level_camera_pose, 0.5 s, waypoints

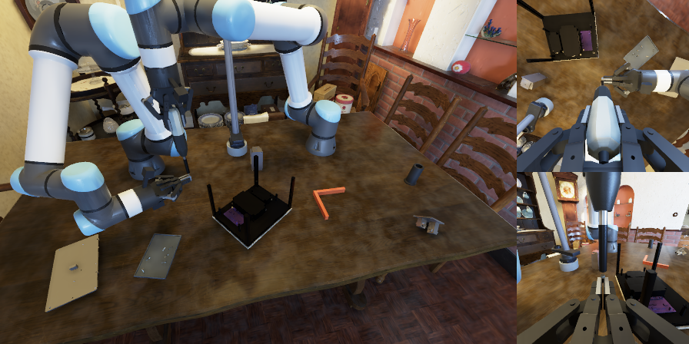R -251 527 566, 74 7 67, 67 0 -74, 2. L -233 313 581, -1 100 0, -74 -1 -67, 32. Camera 1446, 0 66 76, 100 0 0
R437632392574507567567500426002 L442578395499600500426499433032

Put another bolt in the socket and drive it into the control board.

R437632392574507567567500426000 L442580395499600500426499433023
